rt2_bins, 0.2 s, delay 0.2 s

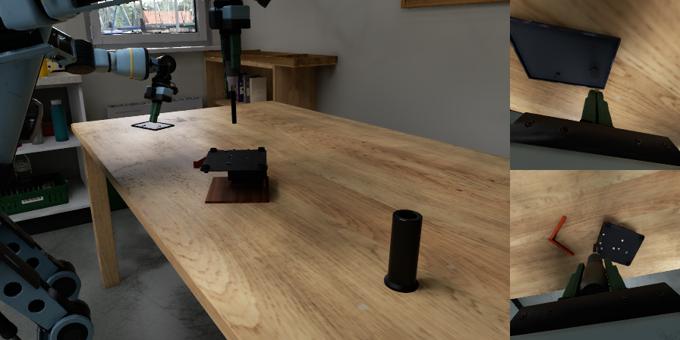R 507 -173 283, 1 0 -100, 0 -100 0, 35. L 496 487 40, -34 -15 -93, 32 -95 3, 2. Base. Camera 50 -1098 356, 46 83 -31, 87 -49 -2

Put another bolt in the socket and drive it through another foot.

0 128 128 128 128 128 128 255 126 91 135 105 114 104 255 128 128 128
